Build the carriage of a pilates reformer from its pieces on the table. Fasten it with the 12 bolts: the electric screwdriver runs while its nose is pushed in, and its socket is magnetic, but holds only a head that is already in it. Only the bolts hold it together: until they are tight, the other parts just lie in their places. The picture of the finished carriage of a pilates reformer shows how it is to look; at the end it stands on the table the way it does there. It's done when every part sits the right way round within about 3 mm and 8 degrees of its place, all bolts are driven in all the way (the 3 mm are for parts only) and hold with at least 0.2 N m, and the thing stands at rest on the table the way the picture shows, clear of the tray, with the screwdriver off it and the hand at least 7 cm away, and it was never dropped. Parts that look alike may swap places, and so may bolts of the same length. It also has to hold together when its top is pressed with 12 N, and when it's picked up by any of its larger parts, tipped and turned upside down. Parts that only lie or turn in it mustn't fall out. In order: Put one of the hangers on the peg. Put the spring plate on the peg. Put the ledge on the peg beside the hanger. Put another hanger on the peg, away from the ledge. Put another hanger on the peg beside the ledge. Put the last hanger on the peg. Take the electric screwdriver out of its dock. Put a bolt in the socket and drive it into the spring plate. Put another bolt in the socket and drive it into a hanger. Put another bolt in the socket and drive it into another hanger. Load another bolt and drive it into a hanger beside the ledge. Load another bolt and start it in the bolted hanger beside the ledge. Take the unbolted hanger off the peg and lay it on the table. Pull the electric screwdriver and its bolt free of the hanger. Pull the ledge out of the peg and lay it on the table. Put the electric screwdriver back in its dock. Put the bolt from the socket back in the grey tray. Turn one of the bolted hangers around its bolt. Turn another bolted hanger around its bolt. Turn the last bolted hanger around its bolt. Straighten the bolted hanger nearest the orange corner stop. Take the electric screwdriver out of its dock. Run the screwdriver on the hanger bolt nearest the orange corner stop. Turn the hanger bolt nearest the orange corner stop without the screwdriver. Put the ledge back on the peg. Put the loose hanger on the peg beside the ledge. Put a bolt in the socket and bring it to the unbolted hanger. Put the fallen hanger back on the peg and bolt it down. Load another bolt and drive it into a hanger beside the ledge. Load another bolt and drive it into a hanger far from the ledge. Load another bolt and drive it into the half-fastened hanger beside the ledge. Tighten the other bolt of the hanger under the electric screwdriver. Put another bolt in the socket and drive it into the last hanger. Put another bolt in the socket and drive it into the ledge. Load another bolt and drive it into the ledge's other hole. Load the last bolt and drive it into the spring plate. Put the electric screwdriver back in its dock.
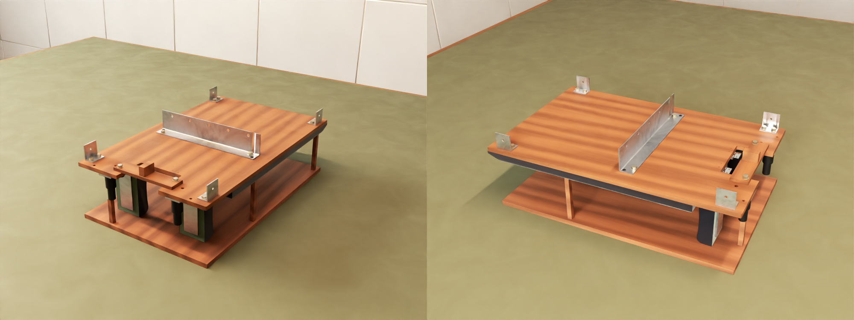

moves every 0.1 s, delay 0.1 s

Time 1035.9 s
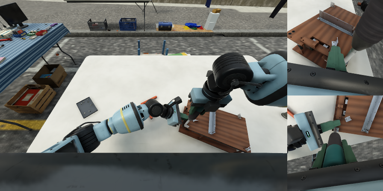C551 R556596307500600500600500495033e628546280 L562625314590544495494500400000e444604284

hold
hold
hold
hold
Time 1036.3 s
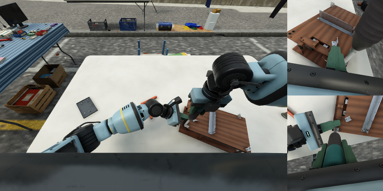C551 R556596307500600500600500495033e628546280 L562625314590544495494500400000e444604284

hold
hold
hold
hold
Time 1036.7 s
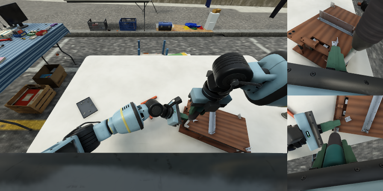C551 R556596307500600500600500495033e628546280 L562625314590544495494500400000e444604284

hold
hold
hold
hold
